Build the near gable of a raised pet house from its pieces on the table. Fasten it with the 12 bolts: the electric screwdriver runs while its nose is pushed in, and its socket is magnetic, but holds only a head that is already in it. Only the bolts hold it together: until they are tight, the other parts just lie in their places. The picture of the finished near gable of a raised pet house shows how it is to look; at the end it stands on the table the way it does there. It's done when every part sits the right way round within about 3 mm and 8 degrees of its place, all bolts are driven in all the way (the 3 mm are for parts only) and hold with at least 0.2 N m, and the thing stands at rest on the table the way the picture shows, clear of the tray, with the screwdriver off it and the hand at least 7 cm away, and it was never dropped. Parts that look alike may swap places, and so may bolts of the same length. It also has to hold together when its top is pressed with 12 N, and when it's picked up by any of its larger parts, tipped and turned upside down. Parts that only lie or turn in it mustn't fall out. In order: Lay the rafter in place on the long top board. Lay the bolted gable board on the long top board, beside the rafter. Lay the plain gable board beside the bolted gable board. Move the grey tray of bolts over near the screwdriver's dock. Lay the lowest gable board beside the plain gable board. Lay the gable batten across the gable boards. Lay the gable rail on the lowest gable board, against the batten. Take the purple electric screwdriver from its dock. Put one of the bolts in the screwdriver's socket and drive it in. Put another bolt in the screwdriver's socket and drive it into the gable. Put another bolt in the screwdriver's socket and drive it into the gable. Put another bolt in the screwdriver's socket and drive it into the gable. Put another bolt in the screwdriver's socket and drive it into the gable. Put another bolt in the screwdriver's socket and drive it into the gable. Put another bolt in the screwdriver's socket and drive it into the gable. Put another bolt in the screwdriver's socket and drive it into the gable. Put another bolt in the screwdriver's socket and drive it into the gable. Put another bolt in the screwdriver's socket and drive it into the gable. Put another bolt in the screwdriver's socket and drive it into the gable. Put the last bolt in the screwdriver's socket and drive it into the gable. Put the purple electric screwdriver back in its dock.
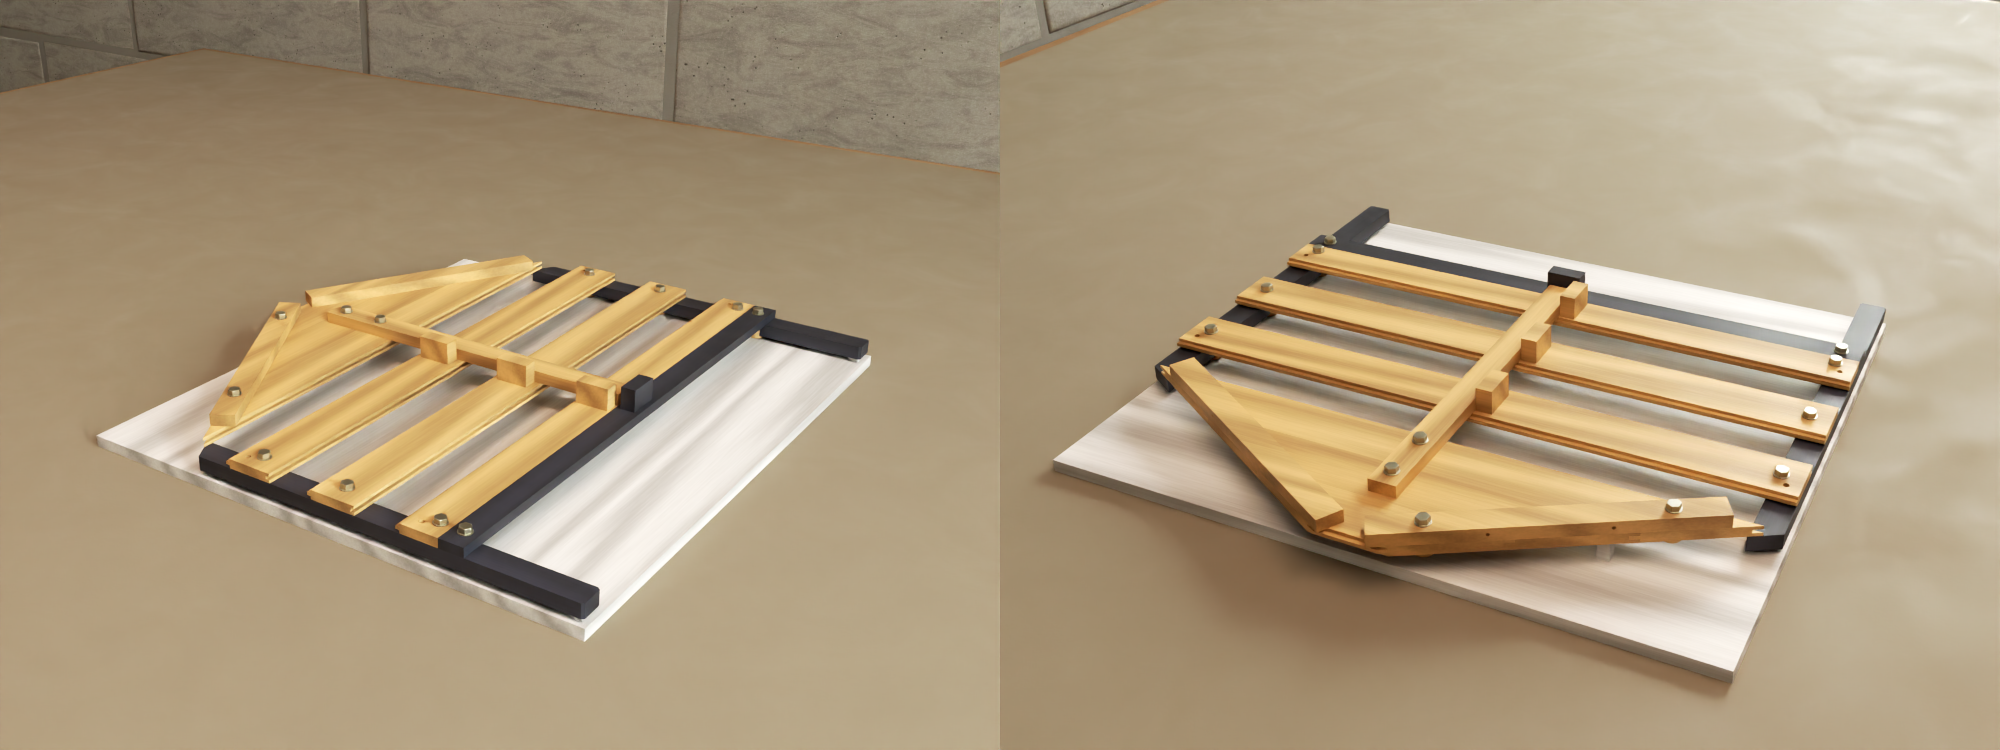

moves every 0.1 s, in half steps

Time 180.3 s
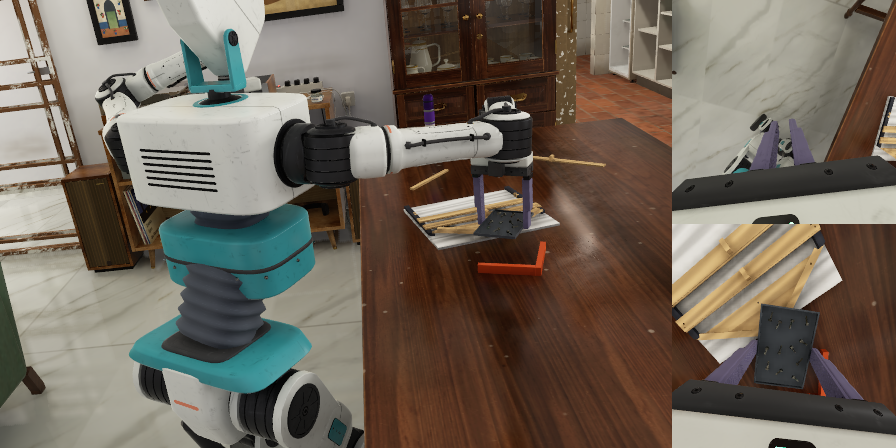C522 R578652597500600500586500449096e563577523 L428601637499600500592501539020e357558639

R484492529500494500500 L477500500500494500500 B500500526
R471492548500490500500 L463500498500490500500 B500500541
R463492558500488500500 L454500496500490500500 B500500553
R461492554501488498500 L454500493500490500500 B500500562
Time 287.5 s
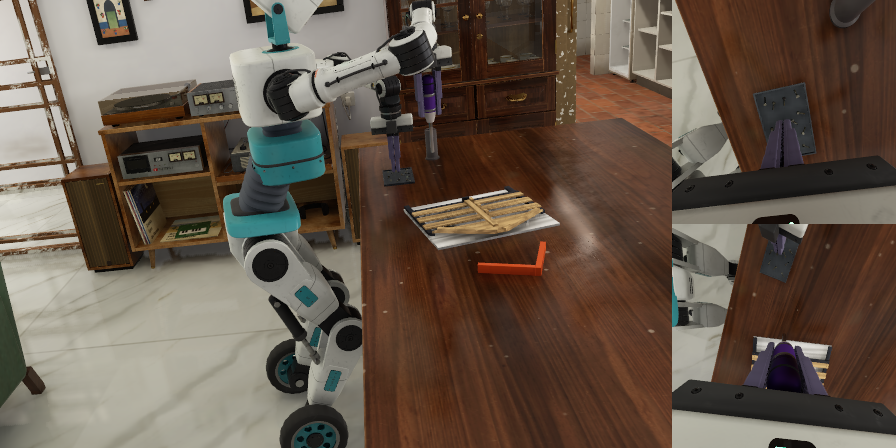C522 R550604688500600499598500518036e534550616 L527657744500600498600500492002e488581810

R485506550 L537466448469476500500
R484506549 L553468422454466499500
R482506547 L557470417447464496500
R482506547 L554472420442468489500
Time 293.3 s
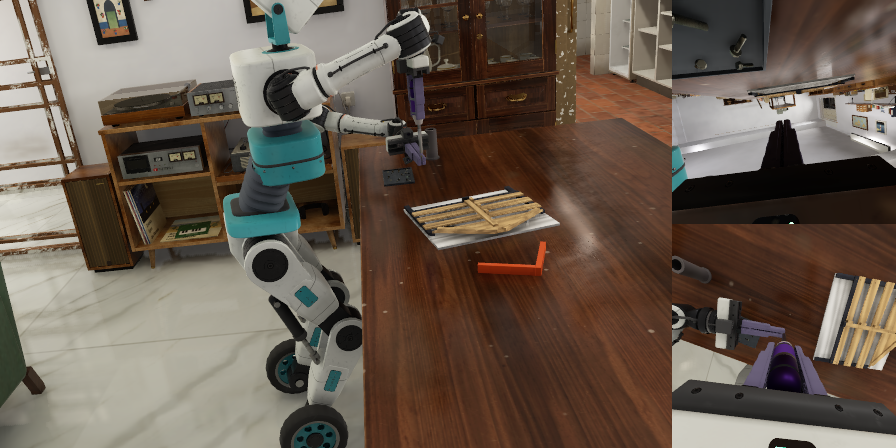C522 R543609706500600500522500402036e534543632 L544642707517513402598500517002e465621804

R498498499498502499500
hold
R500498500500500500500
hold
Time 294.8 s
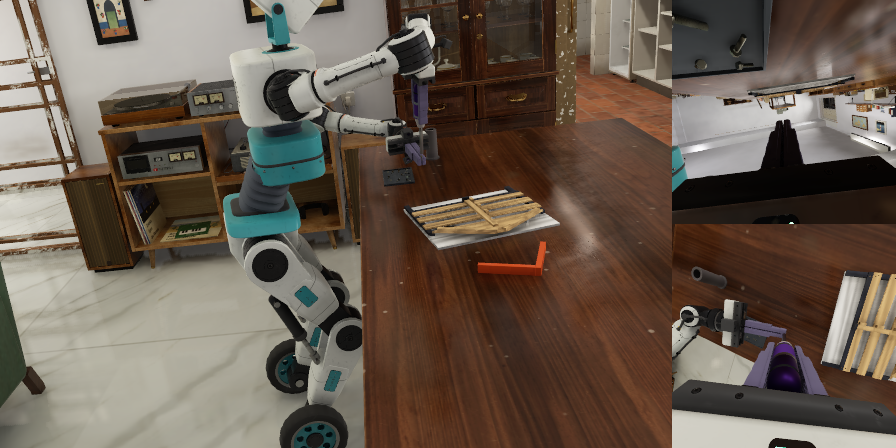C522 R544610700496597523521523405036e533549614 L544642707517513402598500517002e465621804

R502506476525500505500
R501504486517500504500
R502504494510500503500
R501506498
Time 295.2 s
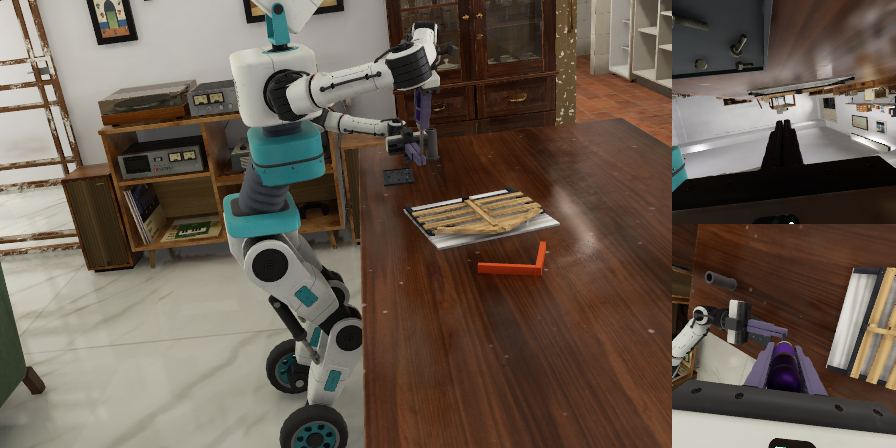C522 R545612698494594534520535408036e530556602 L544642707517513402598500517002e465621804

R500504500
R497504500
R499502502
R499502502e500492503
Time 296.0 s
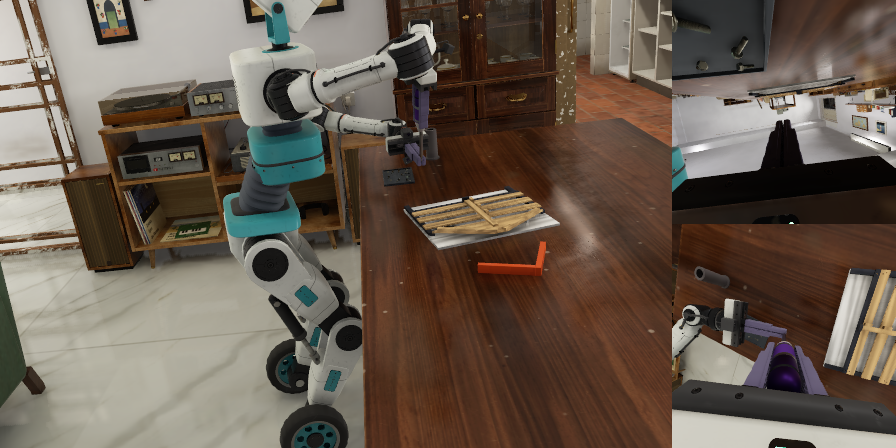C522 R544612701496597523522523405036e533552610 L544642707517514402598500517002e464621804

R496496527472478490500
R495496525475460490500
R496496520478442490500 L501496498498500499500
R496496515485428493500
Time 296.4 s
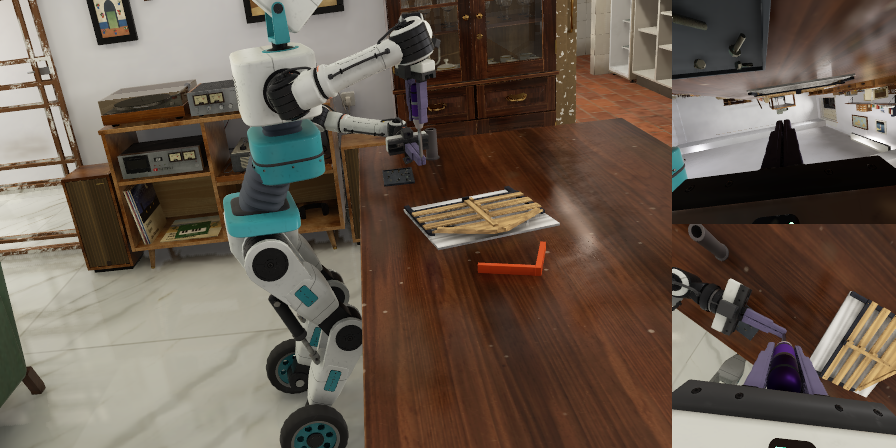C522 R543612706499600502556502417036e535546628 L544641707517513402598500517001e465621804

R498498509493420497500
R500500503498418499500
R500498500500420500500
R500498500500422500500
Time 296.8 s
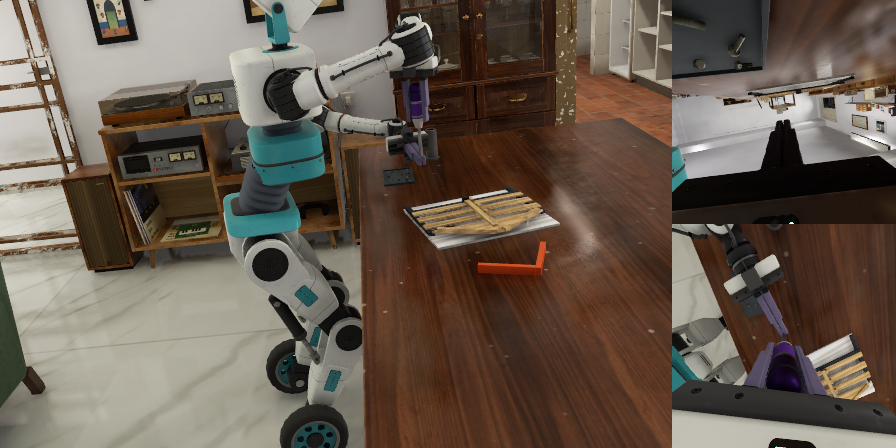C522 R543612707500600499593499464036e536548632 L544641707517513402598500517002e464621804

R500500500500428500500
R500500500502436501500
R500498500502448501500
R499498502500468500500
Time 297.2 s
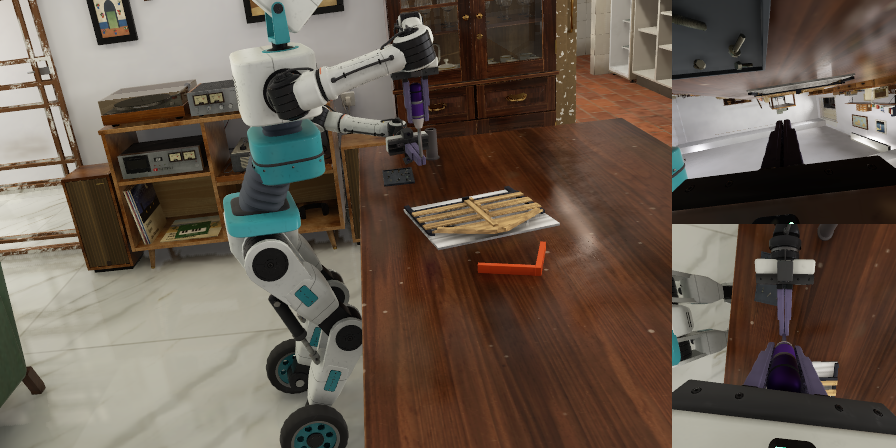C522 R544612707500600500600500507036e537551632 L544641707517513402598500517002e464621804

R499498502500486500500
hold
R500498500
hold
hold
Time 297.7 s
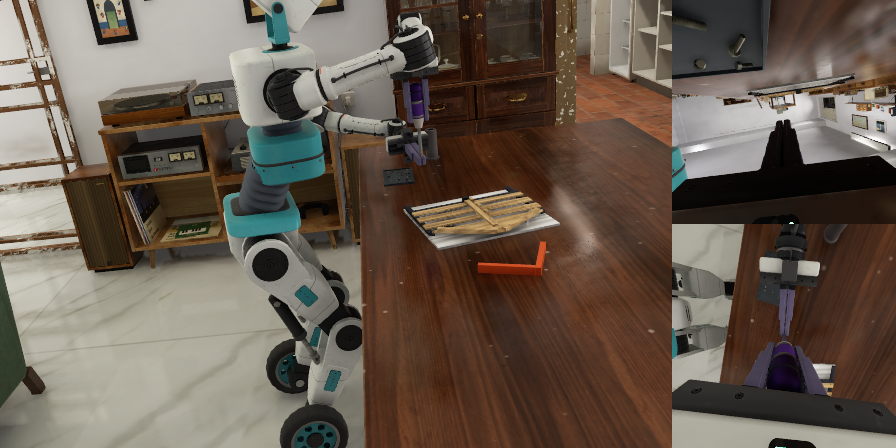C522 R543612707500600499599500511036e537551632 L544641707517513402598500517002e464621804

hold
hold
R499496502
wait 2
R500496500502498501500
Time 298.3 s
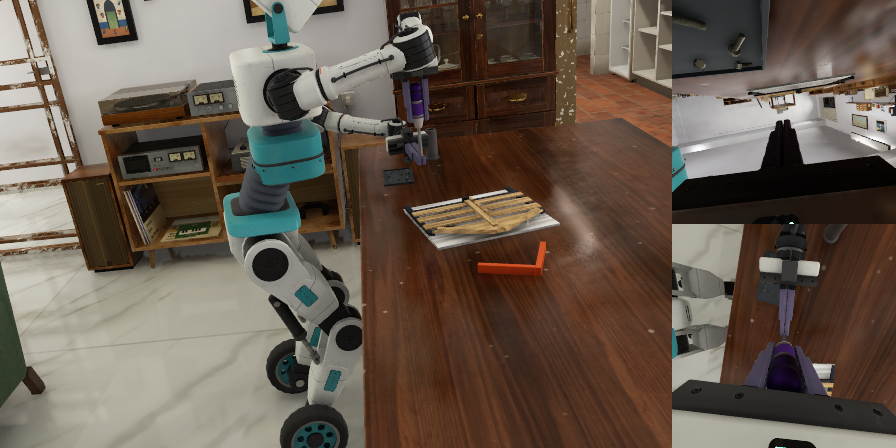C522 R543612707501600499599499511036e537551633 L544641707517513402598500517002e464621804

hold
hold
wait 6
L498502499500500500514
L498502499500500500511
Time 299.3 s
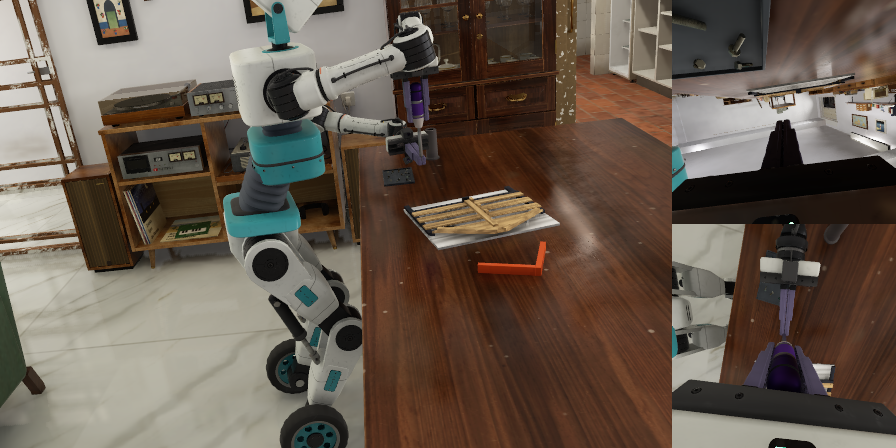C522 R543612707500600499599500511036e537551632 L544641707517513402598500517001e464621804

hold
hold
hold
R501490498 L498498512503500500500
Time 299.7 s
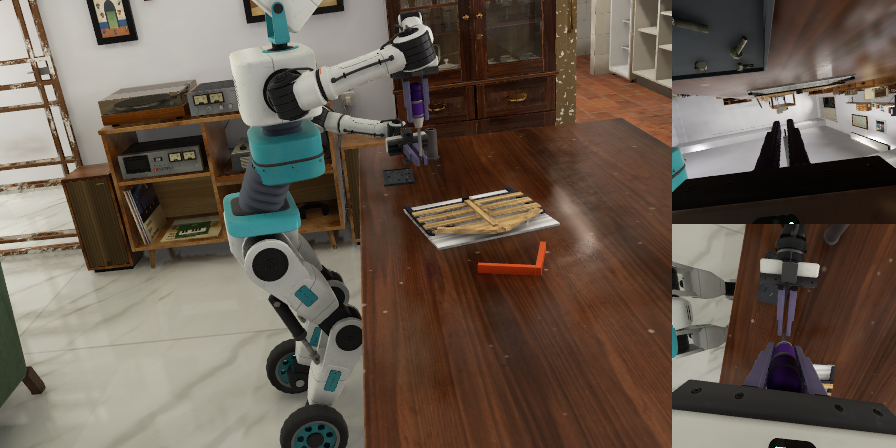C522 R543611707500600500599500511036e537551632 L544642707517513402598500517012e464621804

R501476496e496482499 L495498525507500501500
R506476477 L496504530529498506500
R514488452 L497514529555494511500
R524502426500498500500 L500518531573492515500
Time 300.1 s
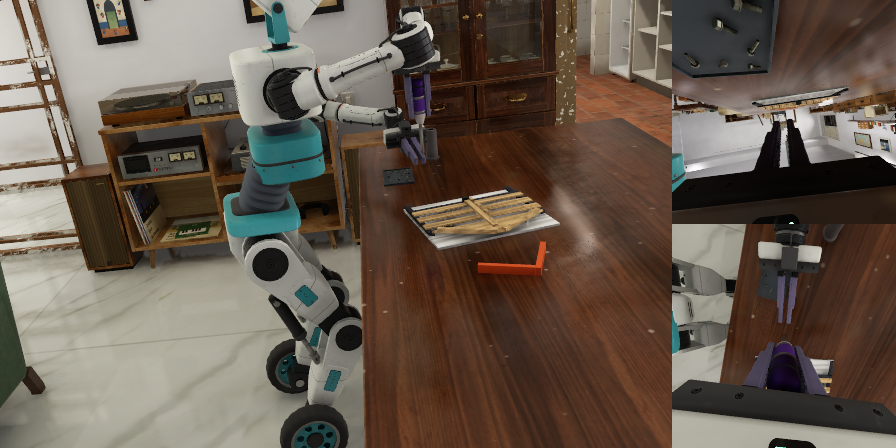C522 R545608702500600500599500511036e536549627 L543643712518535408598500519012e466611812

R531508412 L497518539581494517503
R533510406499498502500 L496516543580504516500
R534510404499496502500 L496514543572518512500
R534512404 L490512541559538507495
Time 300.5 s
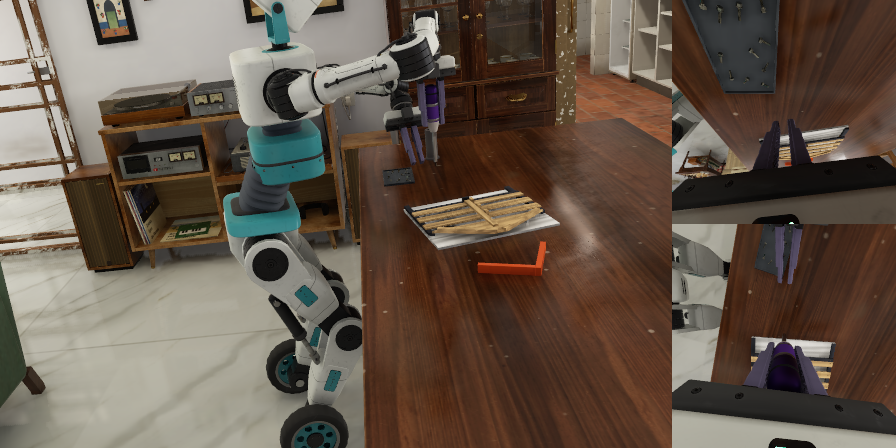C522 R552610682500600500599500514036e533553609 L542647721510581442599499516015e482590813

R532514407498498499500 L485508534544560503500
R530512409498496499500 L482508529533578498500
R533510406e464510437 L480508528525592495505
R533510403499498502500 L482508529519598492500
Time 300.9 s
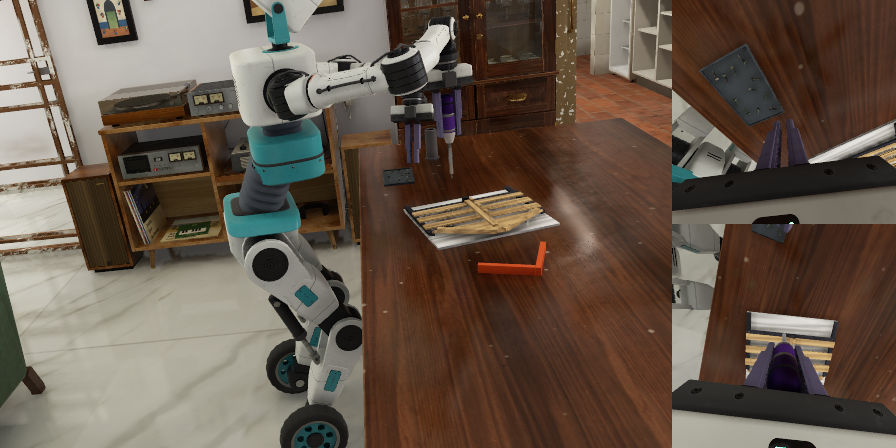C522 R560614661500600499599500516036e526557594 L538649728487594468592500460010e494584803

R533508406500498500500 L484508529516598490500e532480464
R534508407500498500500 L486508530513600487500
R534510404498498499500 L489508530510600485500
R533512403498496499500 L490508528507598482500
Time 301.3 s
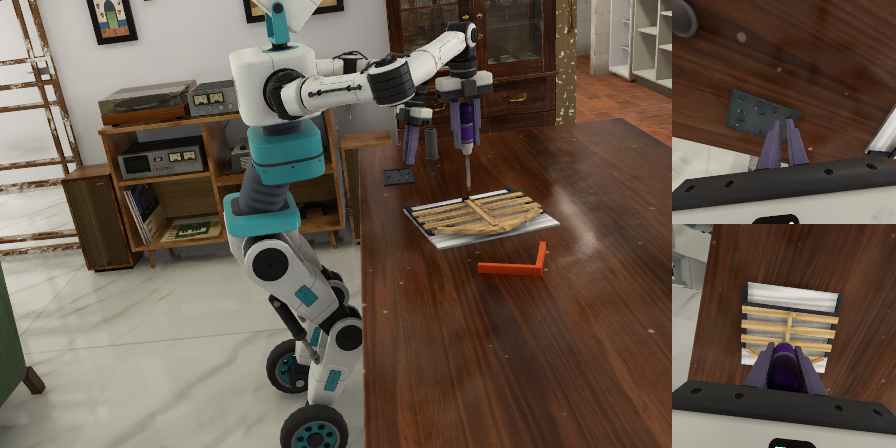C522 R567616640500600500598500518036e518560583 L535650734480598491539500408010e499581797

R531510404 L493504528505598481500
R527512416500498500500 L494504526501600480500
R521518430 L494506523497600482500
R514524455497498500500 L495512519494588485500
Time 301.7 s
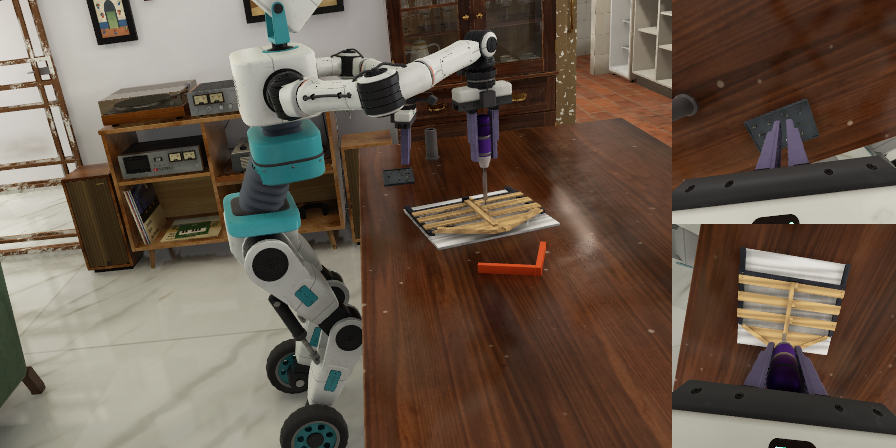C522 R573620621499600500598501520036e513563577 L533652740494600502465500406010e497579801

R508530481 L496516515493570489500
R503522497 L497526510495546493500
R500508500 L499532504498522496500
L499524502
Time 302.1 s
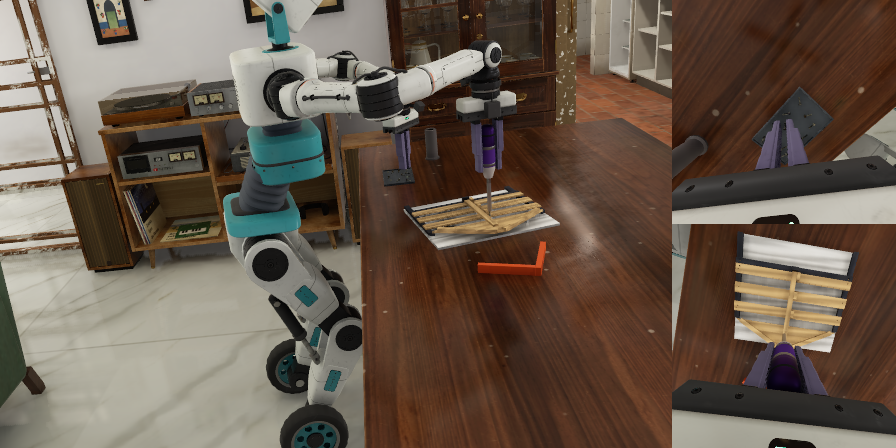C522 R574625618499600499598501521036e512564577 L533657742500600500434500425010e493581805

L500510500
hold
L500500500
hold
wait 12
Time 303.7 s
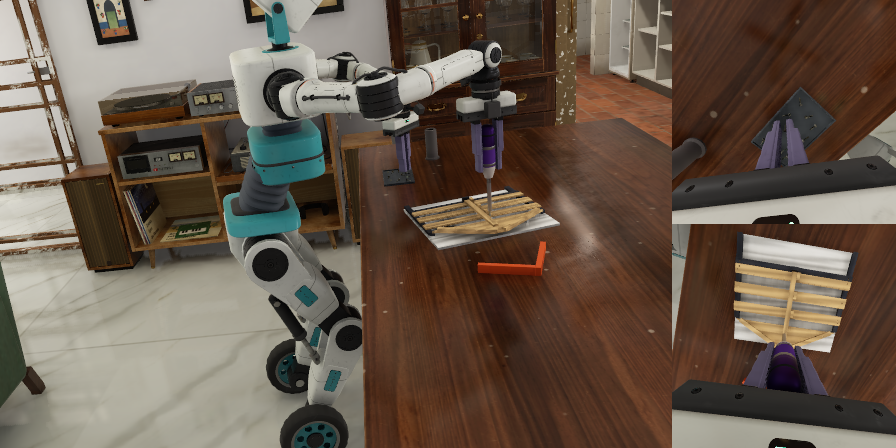C522 R574625619499600499598501521036e512564577 L533658742500600500434500425010e493582805

R499500504
R501502508
R502504510
R501506508
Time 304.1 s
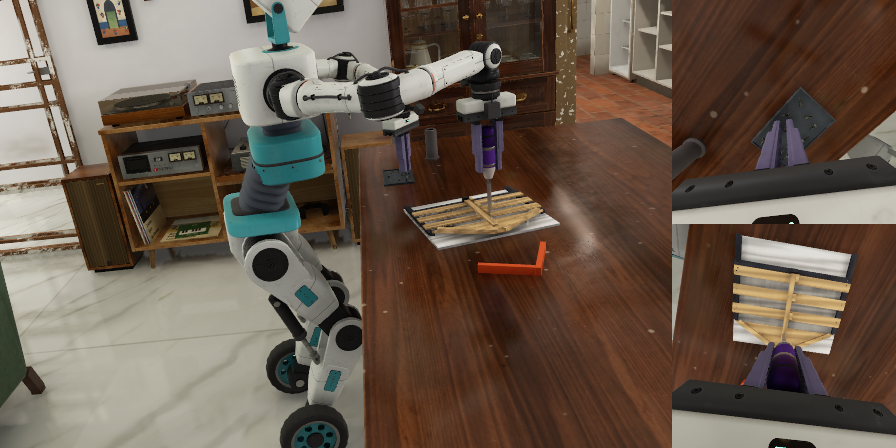C522 R575626620499600499598501520036e513565577 L533658742500600500434500425010e493582805

R499506504
R499504502
R500504500
R501504498
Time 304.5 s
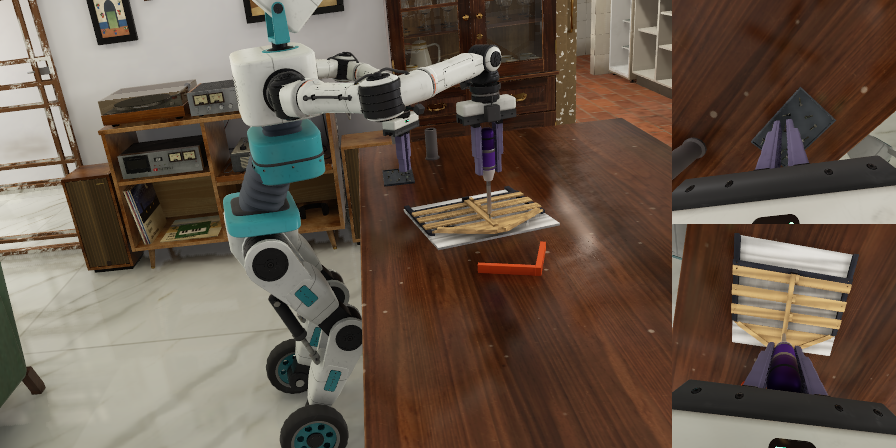C522 R575627621499600499598501521036e513565578 L533658742500600500434500425010e493582805

R501502498
R500502500
R500502500
R500502500
R500506500
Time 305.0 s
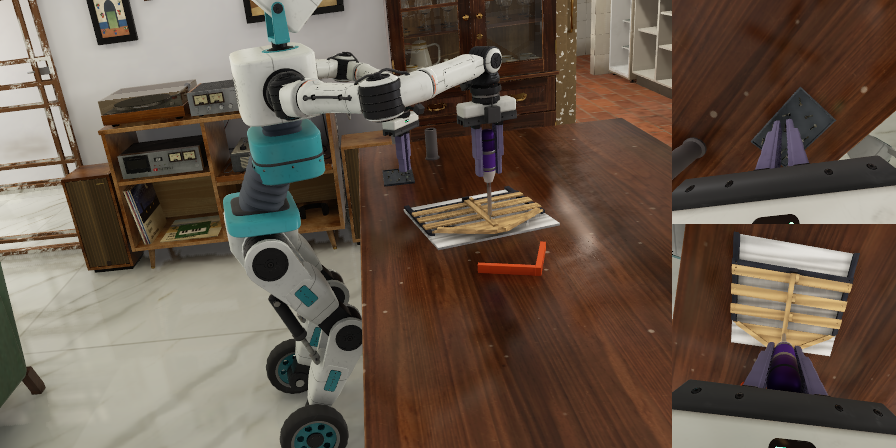C522 R575628620499600499598501520036e513565578 L533658742500600500434500425010e493582805

R500498500
hold
hold
hold
hold
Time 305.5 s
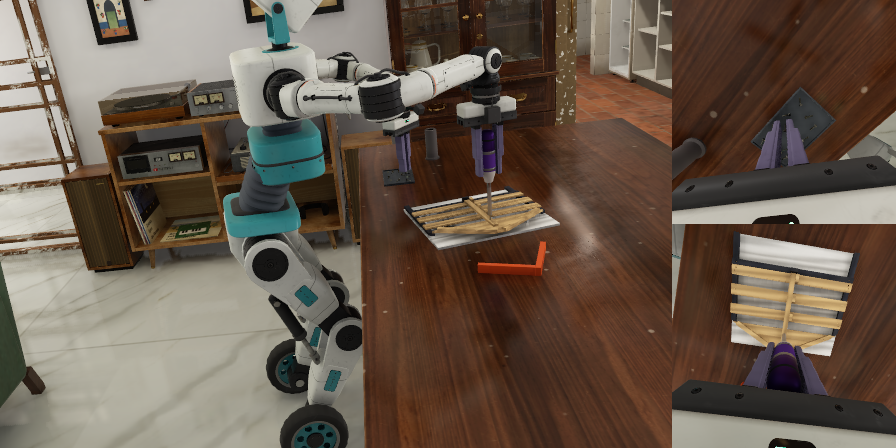C522 R575628620499600499598501521036e513565578 L533658742500600500434500425010e493582805

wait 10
R500498500
R501500498
hold
hold
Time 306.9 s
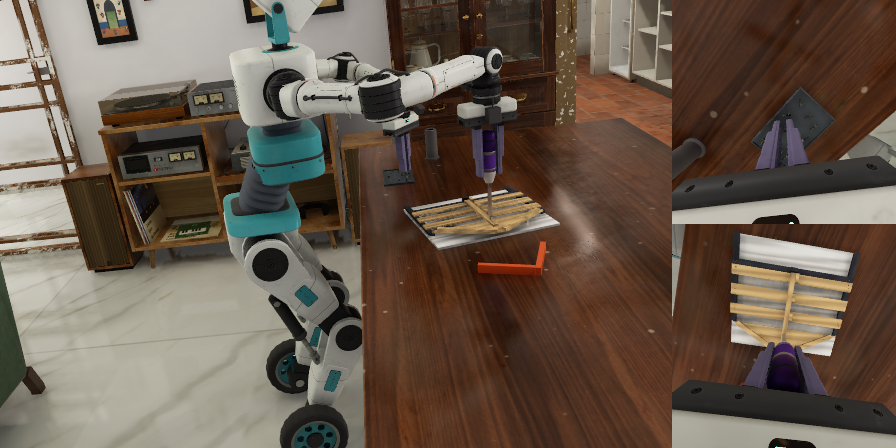C522 R575628620499600499598501521036e513565578 L533658742500600500434500425010e493582805

R500500500
R499500502
hold
hold
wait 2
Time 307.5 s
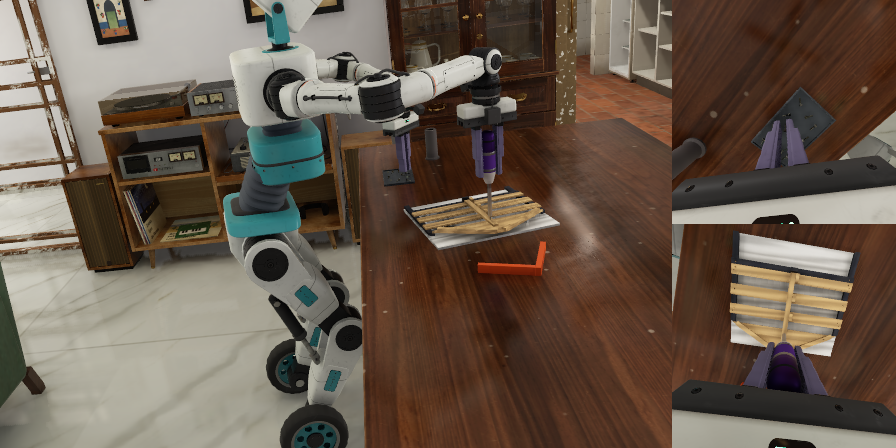C522 R575629620499600499598501521036e513566578 L533658742500600500434500425010e493582805

Re500518500
hold
hold
hold
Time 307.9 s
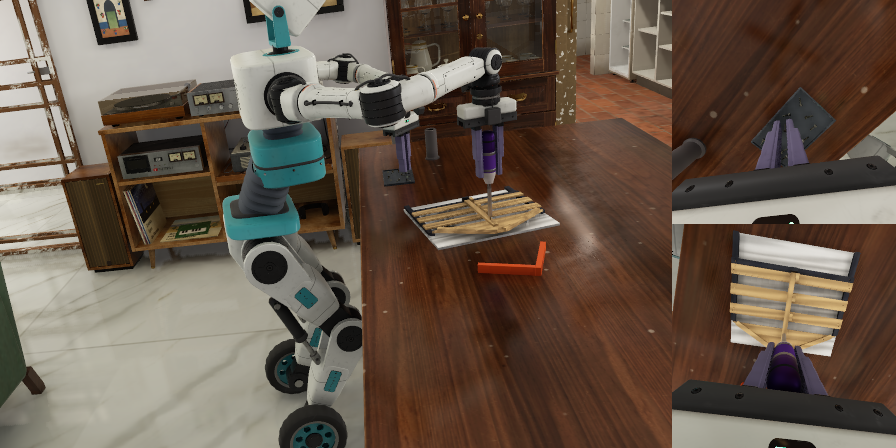C522 R575629620499600499598501520036e513568578 L533658742500600500434500425010e493583805

hold
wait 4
R500498500
R500502500 L498504499
R500508500 L498508499
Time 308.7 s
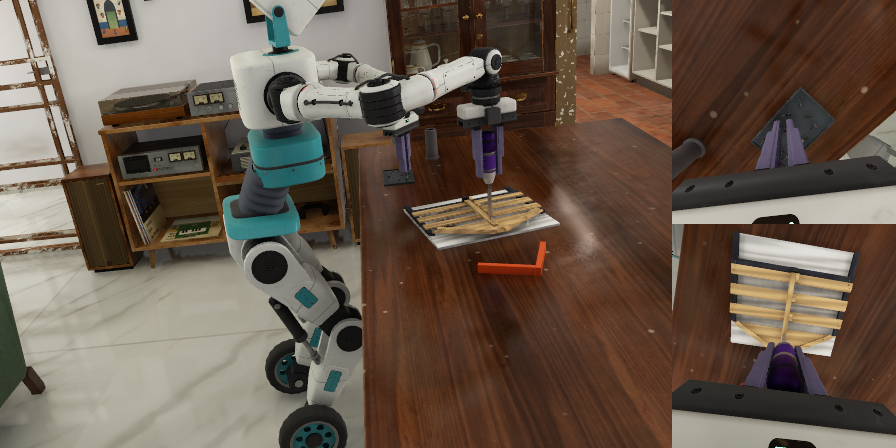C522 R575629620499600499598501520036e513568578 L533659742500600500434500425010e493583805

R500510500 L498510499
R500508500 L500508500
R500512500 L500506500
R500512500 L500506500
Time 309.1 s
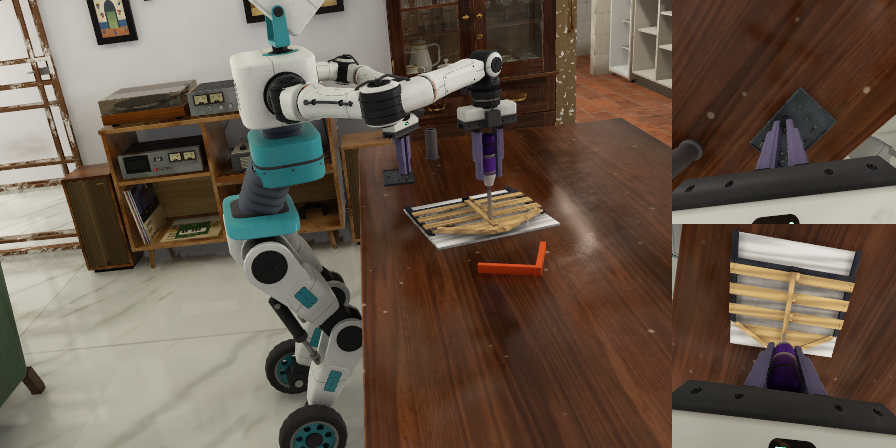C522 R575630620499600499598501521036e513568578 L533660742500600500434500425010e493584805

R500510500 L500506500
R500510500 L500506500
hold
L502504501
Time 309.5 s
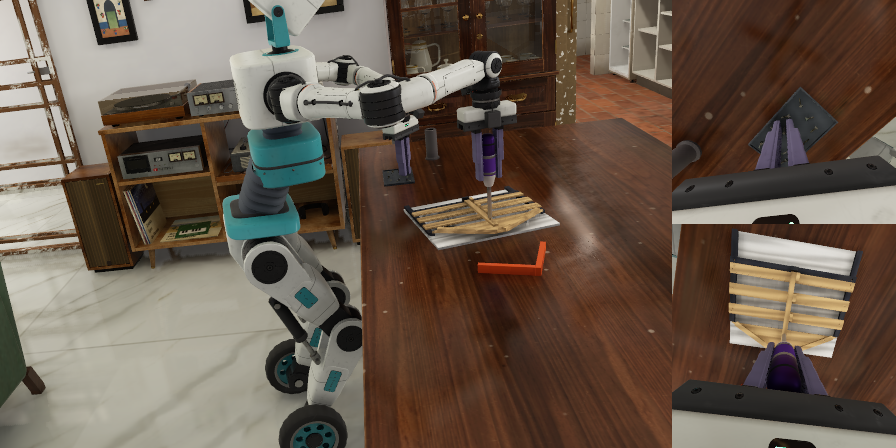C522 R575631620499600499598501521036e513569578 L532661742500600500434500425010e493584805

R500510500 L501506498
L501506498
L500504500
R501510498 L500504500
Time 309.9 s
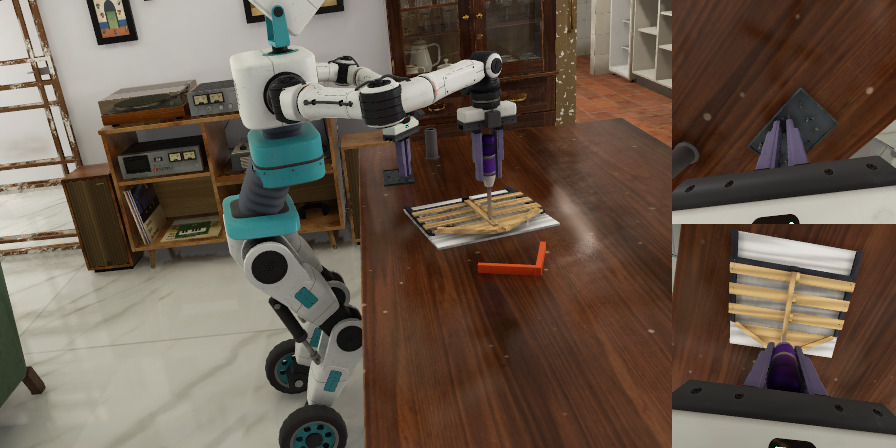C522 R575631620499600499598501521036e513569578 L532662742500600500434500425010e493585805

L500504500
R500512500 L502502501500502500496
hold
L500500500500500500496
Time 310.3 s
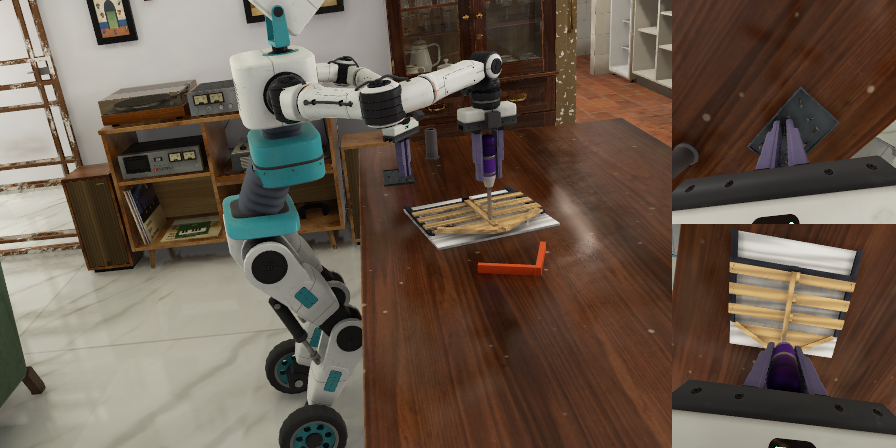C522 R575631620499600499598501521036e513569578 L532663742501600500433500426010e493585805

R501512498
L501500498500500500497
hold
hold
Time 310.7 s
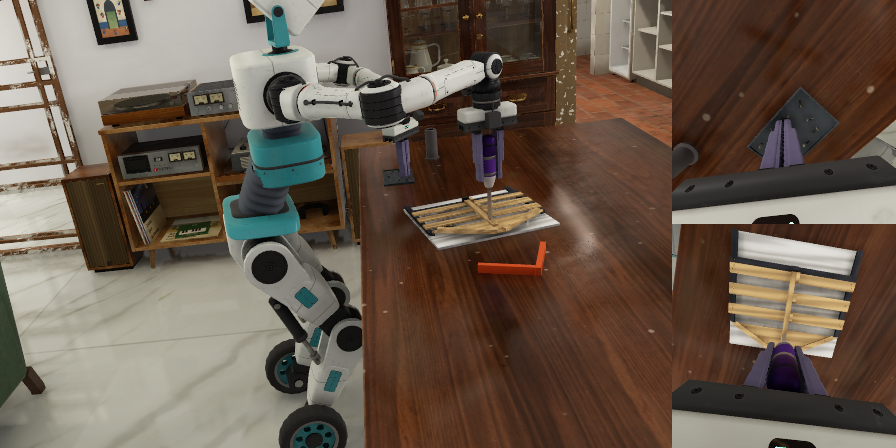C522 R575631620499600499598501521036e513569578 L532663742501600500433500426003e493585805

hold
hold
hold
hold
